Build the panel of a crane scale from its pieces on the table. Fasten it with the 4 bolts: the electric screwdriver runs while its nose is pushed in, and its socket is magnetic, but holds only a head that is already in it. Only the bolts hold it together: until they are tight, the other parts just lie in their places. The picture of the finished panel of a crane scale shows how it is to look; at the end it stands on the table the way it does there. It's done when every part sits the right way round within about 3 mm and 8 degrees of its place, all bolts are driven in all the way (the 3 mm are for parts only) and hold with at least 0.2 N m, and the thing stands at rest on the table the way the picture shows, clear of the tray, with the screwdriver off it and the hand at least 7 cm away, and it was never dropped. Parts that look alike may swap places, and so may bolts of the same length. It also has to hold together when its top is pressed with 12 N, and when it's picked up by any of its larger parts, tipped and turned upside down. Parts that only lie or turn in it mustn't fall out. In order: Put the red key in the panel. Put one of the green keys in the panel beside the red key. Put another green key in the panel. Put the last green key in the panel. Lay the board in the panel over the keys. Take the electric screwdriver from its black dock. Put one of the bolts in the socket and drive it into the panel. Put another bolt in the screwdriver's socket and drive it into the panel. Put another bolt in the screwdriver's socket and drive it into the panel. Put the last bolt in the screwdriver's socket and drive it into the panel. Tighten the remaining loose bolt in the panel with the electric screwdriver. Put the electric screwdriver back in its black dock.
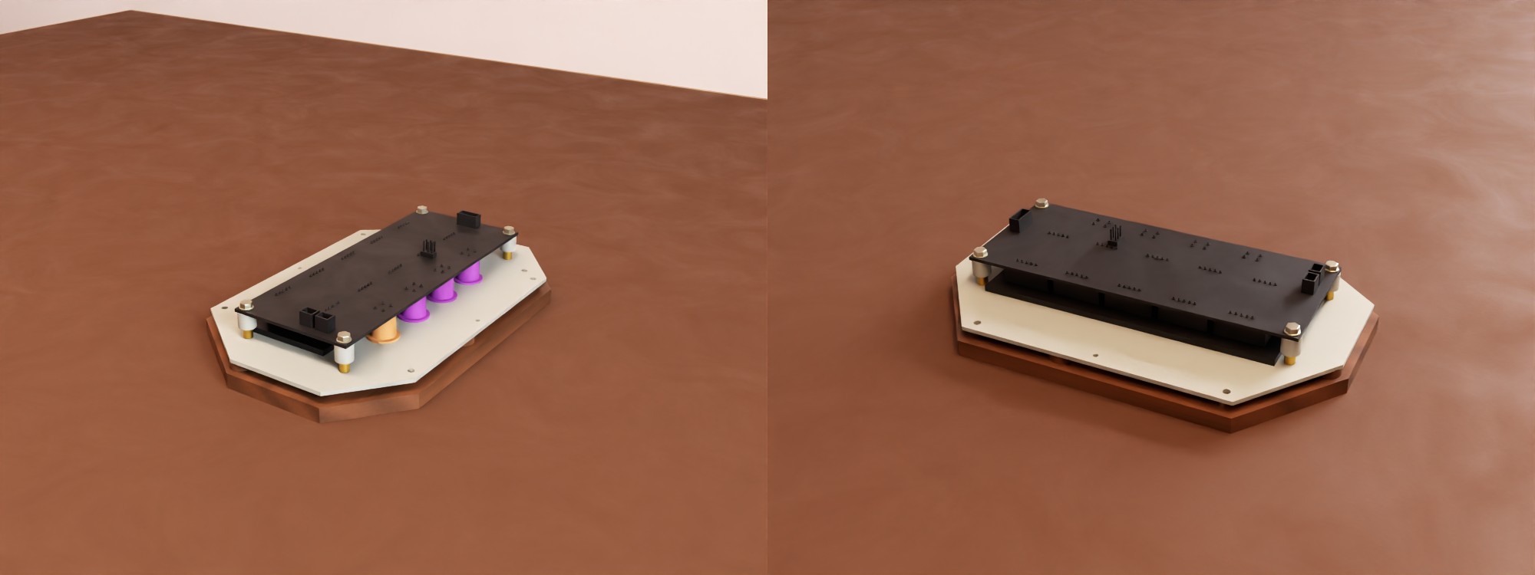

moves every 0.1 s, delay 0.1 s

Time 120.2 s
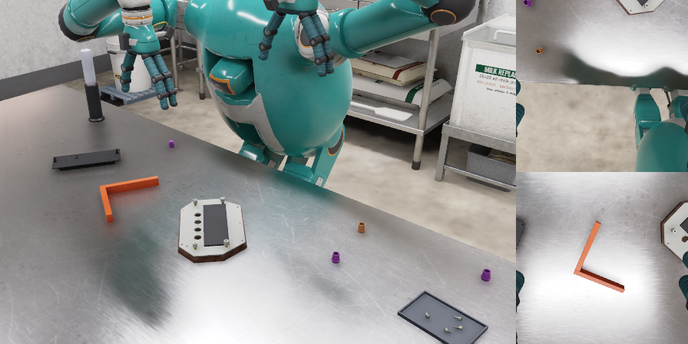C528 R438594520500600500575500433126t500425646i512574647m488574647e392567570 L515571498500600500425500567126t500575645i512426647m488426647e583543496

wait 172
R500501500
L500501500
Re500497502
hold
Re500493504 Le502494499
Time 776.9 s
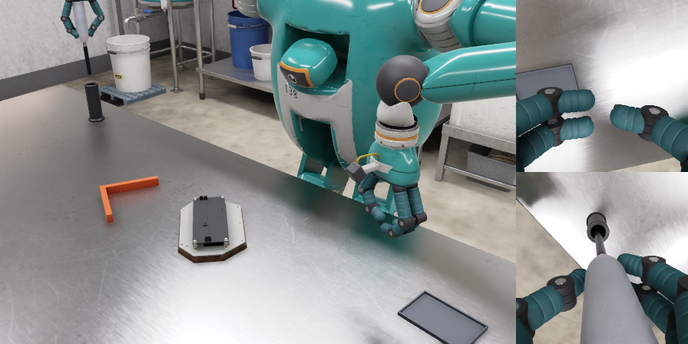C528 R376587626494600498403494477018t500483643i512520645m488516645e452517639 L547616424500600500453500588011t500515629i512487631m488487631e621548428

R502509498
R501511499
R501511500
R501510500
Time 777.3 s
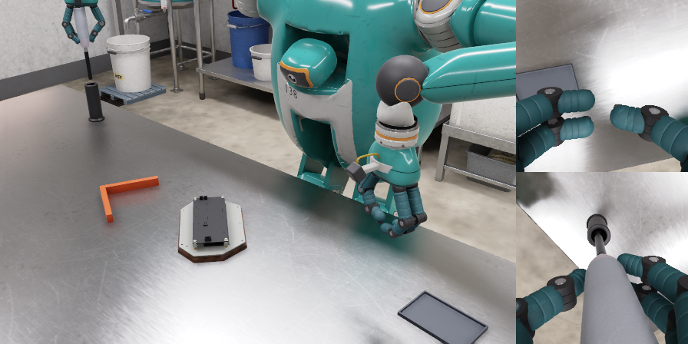C528 R376591626494600498403494477018t500483643i512520645m488516645e452518638 L547616424500600500453500588011t500515629i512487631m488487631e621548428

R500507500
R500503500
hold
hold
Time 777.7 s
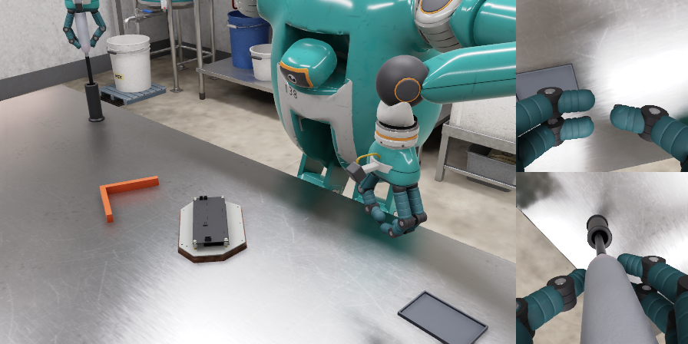C528 R376593626494600498403494477018t500483643i512520645m488516645e451518638 L547616424500600500453500588011t500515629i512487631m488487631e621548428

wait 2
R500501500
R500504499
R500509499
R500514500
R500518500
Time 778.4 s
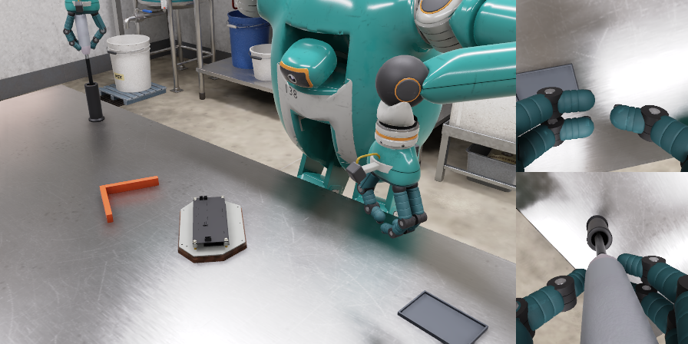C528 R376597626494600498403494477018t500483643i512520645m488516645e450519638 L547616424500600500453500588011t500515629i512487631m488487631e621548428

R501519500
R501520501
R501520501
R500520500
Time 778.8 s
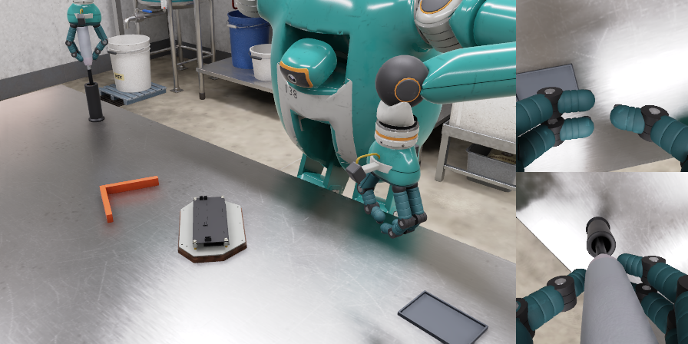C528 R376606626494600498403494477018t500483643i512520645m488516645e448520637 L547616424500600500453500588011t500515629i512487631m488487631e621548428

R500521500
R500519501
R500516500
R500510500
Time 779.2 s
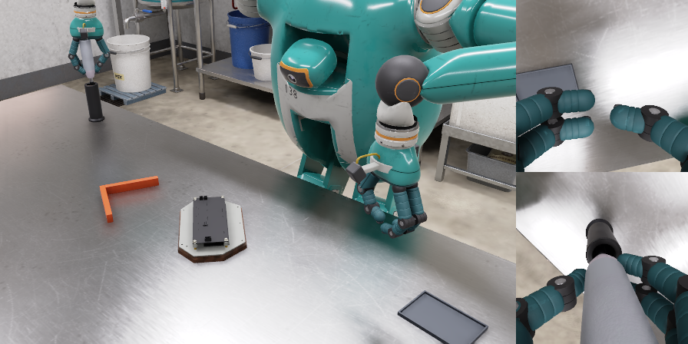C528 R376615626494600498403494477018t500483643i512520645m488516645e445522635 L547616424500600500453500588011t500515629i512487631m488487631e621548428

R500504500
hold
hold
hold
hold
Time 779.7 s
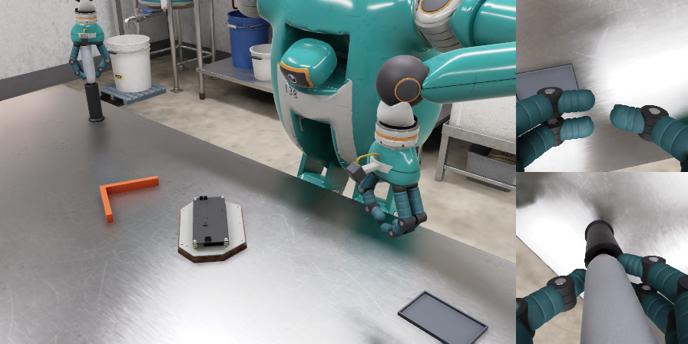C528 R376616626494600498403494477018t500483643i512520645m488516645e445522635 L547616424500600500453500588011t500515629i512487631m488487631e621548428

R500501500
R500503499
R500505499
R501505500
R501504500
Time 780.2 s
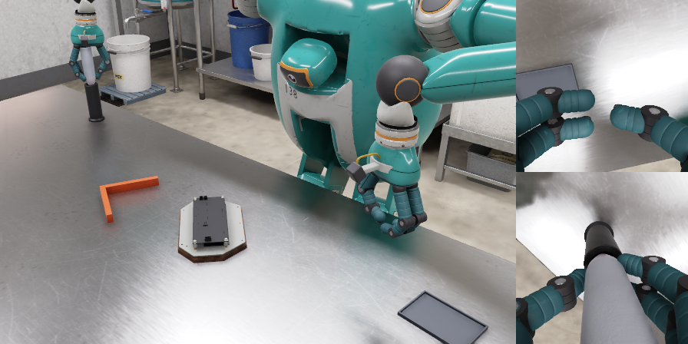C528 R376618626494600498403494477018t500483643i512520645m488516645e444523635 L547616424500600500453500588011t500515629i512487631m488487631e621548428

R500504500
R500505500
R500505499m500483493
R501504499t500526487
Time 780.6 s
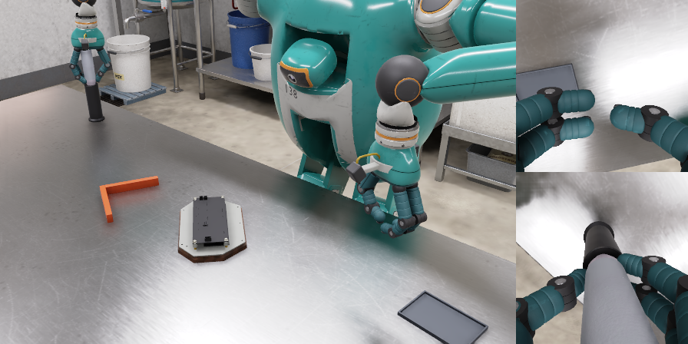C528 R376620626494600498403493477018t500483643i512520645m488516645e443524634 L547616424500600500453500588011t500515629i512487631m488487631e621548428

R501499500
hold
R501499499i500472486
hold
